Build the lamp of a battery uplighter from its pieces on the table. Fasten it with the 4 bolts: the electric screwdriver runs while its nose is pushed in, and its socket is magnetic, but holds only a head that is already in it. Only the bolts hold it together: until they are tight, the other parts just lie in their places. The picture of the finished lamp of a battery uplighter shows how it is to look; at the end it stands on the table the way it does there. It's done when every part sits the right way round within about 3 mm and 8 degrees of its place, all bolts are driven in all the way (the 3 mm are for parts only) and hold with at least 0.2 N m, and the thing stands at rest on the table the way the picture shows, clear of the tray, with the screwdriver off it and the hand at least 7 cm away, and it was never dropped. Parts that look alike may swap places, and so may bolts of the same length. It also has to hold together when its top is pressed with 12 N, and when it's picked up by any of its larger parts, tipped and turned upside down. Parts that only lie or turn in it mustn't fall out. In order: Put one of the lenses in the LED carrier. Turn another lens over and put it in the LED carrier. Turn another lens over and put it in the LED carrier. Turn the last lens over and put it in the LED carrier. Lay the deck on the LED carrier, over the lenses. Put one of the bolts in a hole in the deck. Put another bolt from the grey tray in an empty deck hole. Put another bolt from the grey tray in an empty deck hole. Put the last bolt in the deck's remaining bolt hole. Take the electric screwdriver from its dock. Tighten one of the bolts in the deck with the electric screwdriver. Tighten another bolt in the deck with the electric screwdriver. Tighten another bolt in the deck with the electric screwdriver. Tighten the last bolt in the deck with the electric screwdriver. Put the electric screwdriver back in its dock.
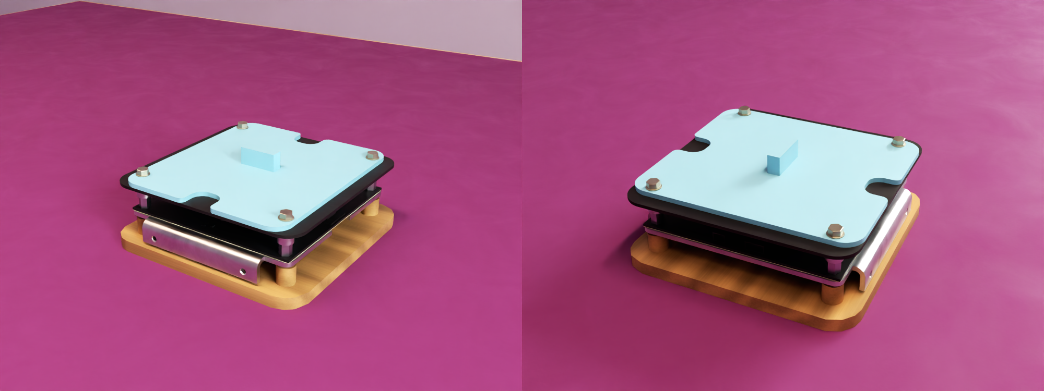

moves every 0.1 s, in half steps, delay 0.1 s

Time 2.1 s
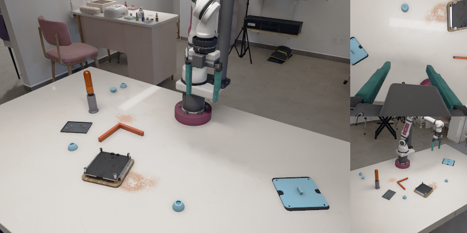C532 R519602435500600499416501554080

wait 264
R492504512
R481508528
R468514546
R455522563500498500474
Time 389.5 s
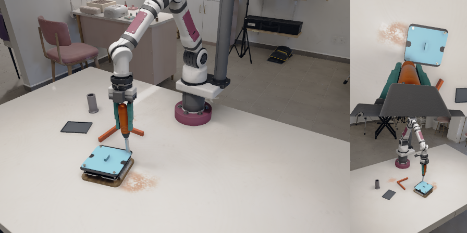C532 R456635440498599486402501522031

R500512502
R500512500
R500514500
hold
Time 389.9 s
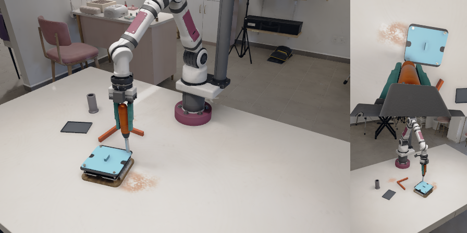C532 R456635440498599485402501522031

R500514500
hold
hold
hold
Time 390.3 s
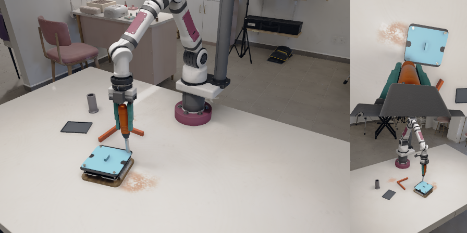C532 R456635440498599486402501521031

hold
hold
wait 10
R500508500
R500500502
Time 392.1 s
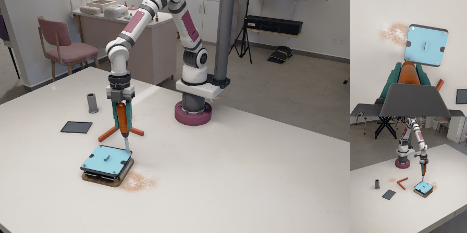C532 R455634441503599484403507521031

R475504509494500481500
R473506509494500479500
R473508509494500477500
R473510509494502477500
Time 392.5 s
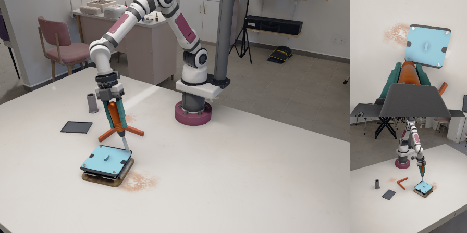C532 R451634442519596480405523520031

R475510509494502479500
R477510506495500483500
R482506503496500489500
R489504504497500494500
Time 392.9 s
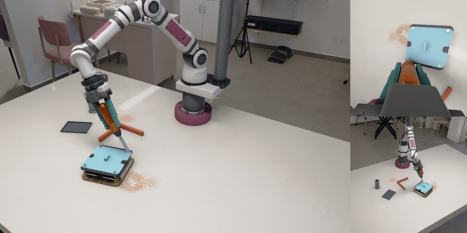C532 R446635444537590475411541519031

R491496504497500496500
R494490503
R498488500
hold
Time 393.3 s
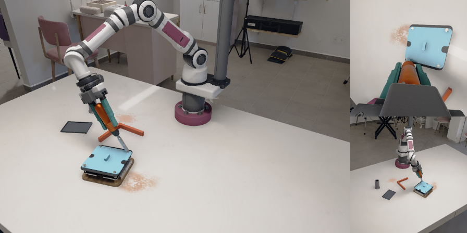C532 R444635444540588474413545518031

hold
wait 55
R500496500
R500484498
R495468495501500504500
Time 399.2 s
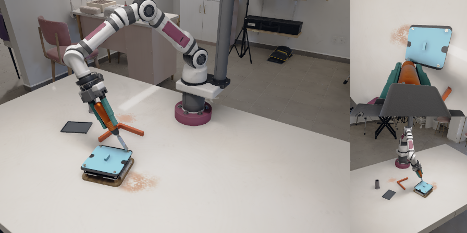C532 R444634444540588474413545518031

R485460484504500511500
R473462472506500519500
R458472459507500527500
R450484446508500531500
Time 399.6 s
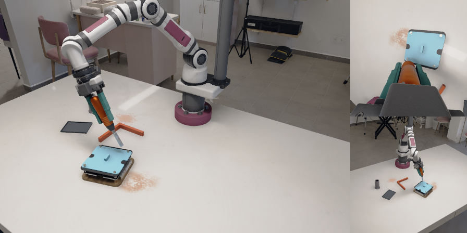C532 R441627441533592476409537519031

R447494443508500533500
R447500443508500533500
R450504446508500531500
R457506451505500526500
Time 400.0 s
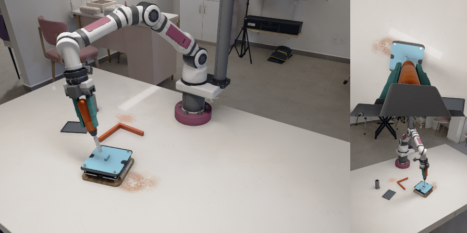C532 R430625429510598483403514520031

R469508465501500516500
R483512483499500508500
R493510493
hold
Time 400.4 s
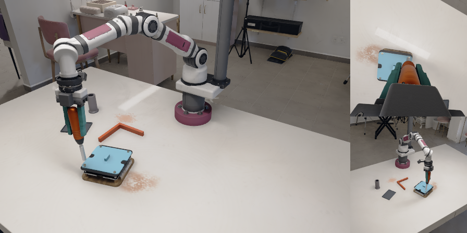C532 R423627422498599486402501521031

hold
hold
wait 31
R500504500
R500510502
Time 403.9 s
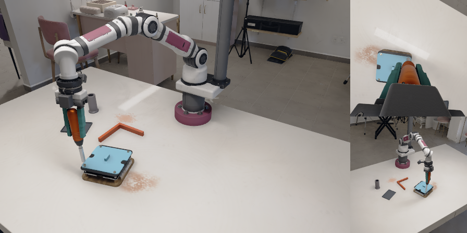C532 R423628421497599486402500521031

R500514502
R500514502
R500512502
R500508500
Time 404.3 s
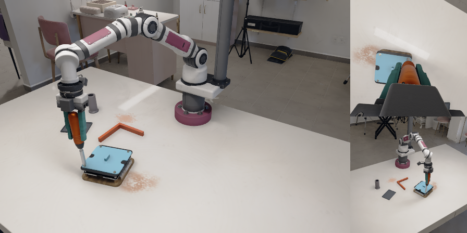C532 R423632422497599486402501521031

R500506500
R500508500
R498510500
hold
